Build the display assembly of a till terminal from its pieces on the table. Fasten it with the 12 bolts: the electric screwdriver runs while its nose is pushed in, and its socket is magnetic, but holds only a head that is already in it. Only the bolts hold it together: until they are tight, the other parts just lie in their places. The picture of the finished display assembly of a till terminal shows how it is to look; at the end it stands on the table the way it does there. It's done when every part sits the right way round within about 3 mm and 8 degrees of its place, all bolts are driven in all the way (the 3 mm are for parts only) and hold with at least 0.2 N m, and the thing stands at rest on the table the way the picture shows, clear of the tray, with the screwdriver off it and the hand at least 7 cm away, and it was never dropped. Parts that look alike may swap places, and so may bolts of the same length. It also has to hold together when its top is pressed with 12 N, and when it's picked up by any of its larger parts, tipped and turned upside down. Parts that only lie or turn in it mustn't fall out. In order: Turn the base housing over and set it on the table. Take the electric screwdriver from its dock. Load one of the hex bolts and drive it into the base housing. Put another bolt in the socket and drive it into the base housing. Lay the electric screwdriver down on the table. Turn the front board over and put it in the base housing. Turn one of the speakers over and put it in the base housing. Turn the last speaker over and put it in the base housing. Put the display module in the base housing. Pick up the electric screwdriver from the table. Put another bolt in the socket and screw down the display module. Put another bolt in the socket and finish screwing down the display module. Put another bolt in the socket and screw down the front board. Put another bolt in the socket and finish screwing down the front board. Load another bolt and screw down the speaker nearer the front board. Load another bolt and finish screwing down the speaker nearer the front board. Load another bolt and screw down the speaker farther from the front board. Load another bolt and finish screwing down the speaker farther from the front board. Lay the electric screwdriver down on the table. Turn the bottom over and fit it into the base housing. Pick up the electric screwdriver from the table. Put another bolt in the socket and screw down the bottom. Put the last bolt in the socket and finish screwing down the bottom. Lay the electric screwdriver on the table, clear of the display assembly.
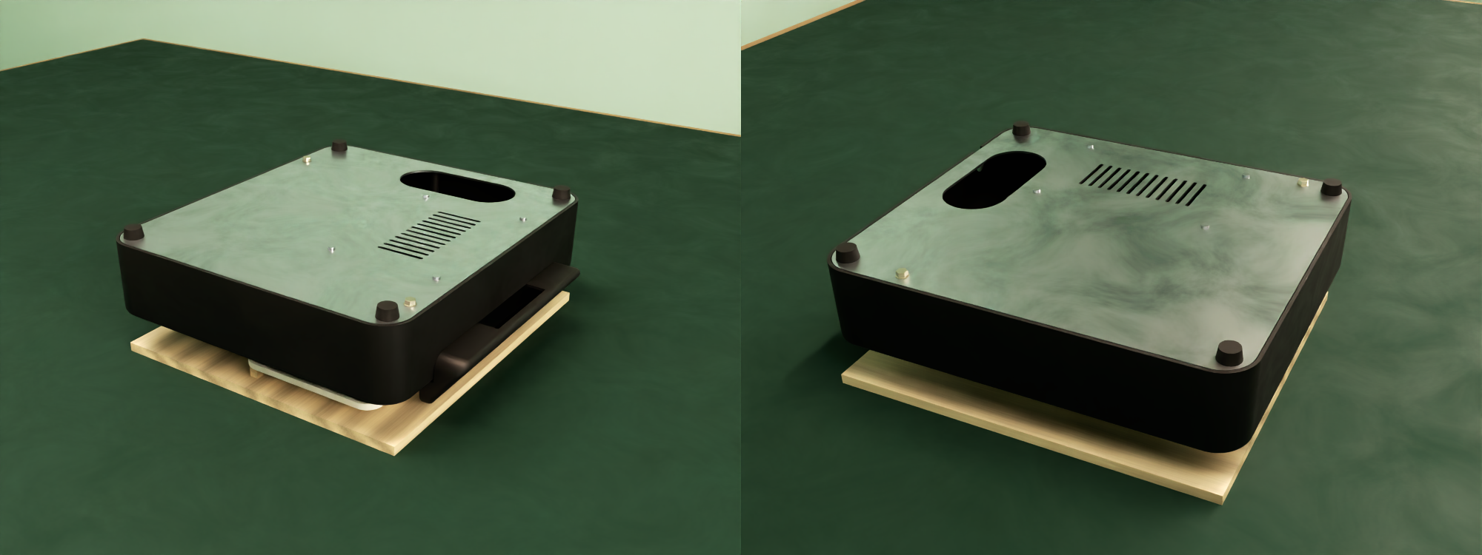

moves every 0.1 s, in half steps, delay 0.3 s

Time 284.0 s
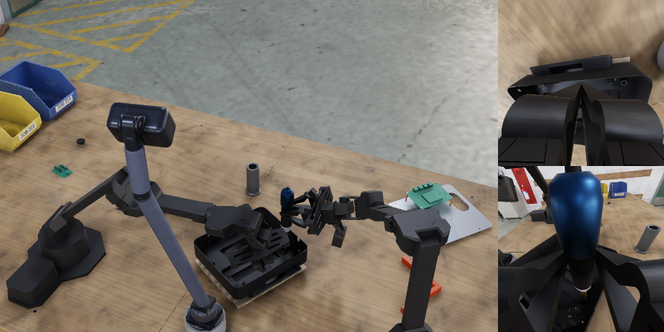C540 R517781544411530535537501593029 L501802511507598521410515460000

R496478500
R494476497
hold
hold
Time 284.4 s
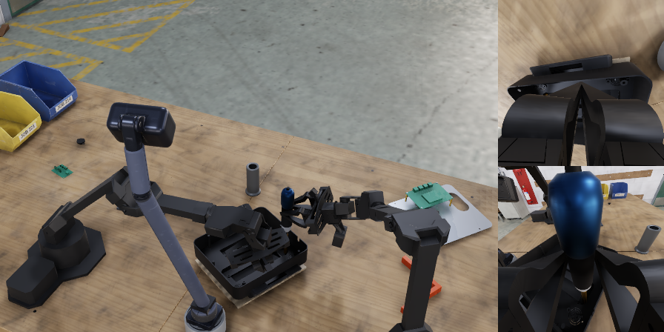C540 R518781544411529535537502593029 L501802511507598521410515460000

R498478498
hold
hold
hold
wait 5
